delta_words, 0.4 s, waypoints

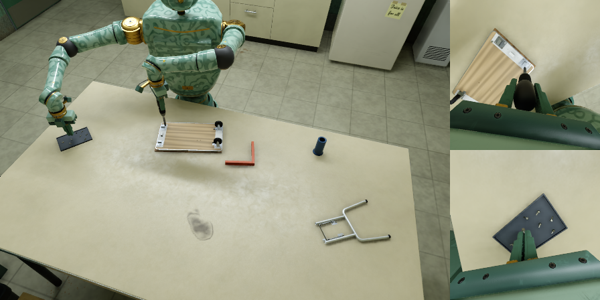R -730 1054 1008, 1 100 -1, 100 -1 8, 2. L -290 939 1077, 0 100 0, -47 0 88, 34. Base. Camera 1854, 0 76 65, 100 -1 0

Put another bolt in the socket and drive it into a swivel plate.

R right 31 up 11 near 2 ccw 16 tipright 3 open 2 L down 6 near 1 tipaway 0 close 10 B500500500
